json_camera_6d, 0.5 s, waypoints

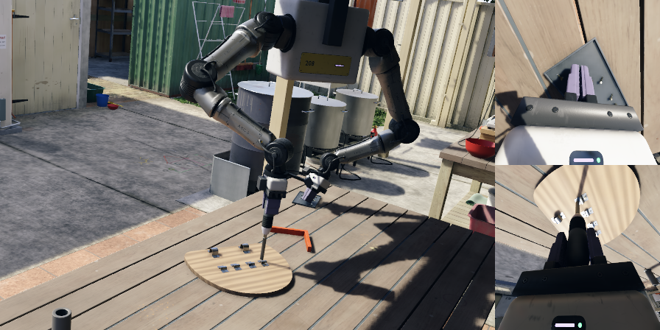R 68 126 1650, -14 94 30, 20 32 -92, 31. L 244 136 2259, -51 86 3, -50 -33 80, 2. Base. Camera 801, 13 -94 -30
{"right": {"position": [0.068, 0.126, 1.650], "rotation": [0.970, 0.064, 0.237, 0.204, 0.325, -0.924], "gripper": 0.031}, "left": {"position": [0.244, 0.136, 2.259], "rotation": [-0.703, -0.389, -0.596, -0.500, -0.325, 0.803], "gripper": 0.002}, "base": [0.000, 0.000, 0.000]}

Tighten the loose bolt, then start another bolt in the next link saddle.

{"right": {"position": [0.067, 0.133, 1.653], "rotation": [0.970, 0.062, 0.235, 0.203, 0.324, -0.924], "gripper": 0.000}, "left": {"position": [0.244, 0.137, 2.260], "rotation": [-0.703, -0.388, -0.596, -0.500, -0.325, 0.802], "gripper": 0.003}, "base": [0.000, 0.000, 0.000]}
